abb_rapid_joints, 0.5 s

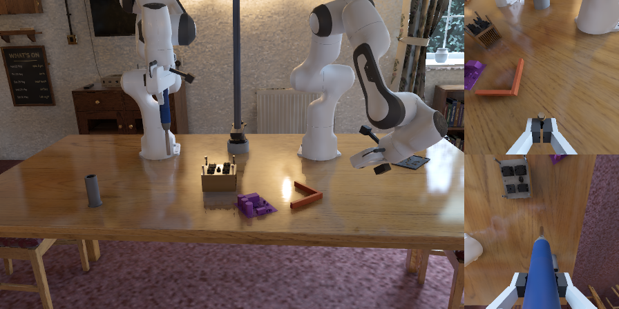R joints 7 -16 15 133 4 62 -71, 488 -185 345, 0 0 -100, 100 -1 0, 33. L joints 0 29 -22 117 29 87 -3, 479 449 118, -51 -59 -63, -66 74 -16, 3. Camera 1678 177 585, -93 -12 -34, -11 99 -4
T_ROB_R: MoveAbsJ [6.8,-15.8,14.7,133.5,4.1,61.7,-70.7], vmax, fine, tool0;
T_ROB_R: g_MoveTo 32.6;
T_ROB_L: MoveAbsJ [-0.3,29.0,-22.3,116.8,29.1,87.3,-2.7], vmax, fine, tool0;
T_ROB_L: g_MoveTo 2.8;

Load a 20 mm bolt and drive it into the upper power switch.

T_ROB_R: MoveAbsJ [12.4,-11.5,23.1,127.9,4.9,62.5,-57.0], vmax, fine, tool0;
T_ROB_R: g_MoveTo 0.0;
T_ROB_L: MoveAbsJ [3.9,25.2,-16.7,123.6,37.3,92.4,6.7], vmax, fine, tool0;
T_ROB_L: g_MoveTo 0.0;
